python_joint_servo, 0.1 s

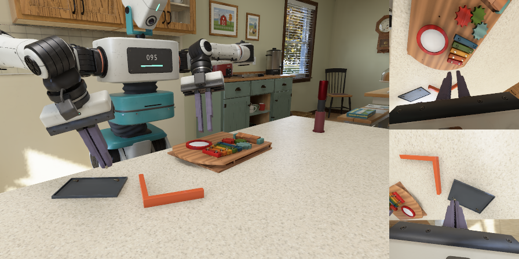R joints 100 58 -106 74 -59 91 42, 467 -341 70, -21 37 -91, -50 -84 -22, 2. L joints 94 18 -90 101 -108 70 -148, 509 -53 108, 40 -30 -87, 78 60 15, 15. Torso joints 243. Base. Camera 1026 -543 283, -73 63 -25, 66 75 -2
right.servo_j([1.742, 1.014, -1.851, 1.293, -1.024, 1.590, 0.733])
right.gripper.move(0.002)
left.servo_j([1.646, 0.318, -1.573, 1.764, -1.883, 1.224, -2.584])
left.gripper.move(0.015)
torso.move(0.243)
base.move(0.000, 0.000, 0.000)

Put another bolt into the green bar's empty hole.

right.servo_j([1.688, 1.000, -1.787, 1.259, -0.977, 1.604, 0.424])
right.gripper.move(0.003)
left.servo_j([1.693, 0.190, -1.591, 1.802, -1.944, 1.280, -2.503])
left.gripper.move(0.013)
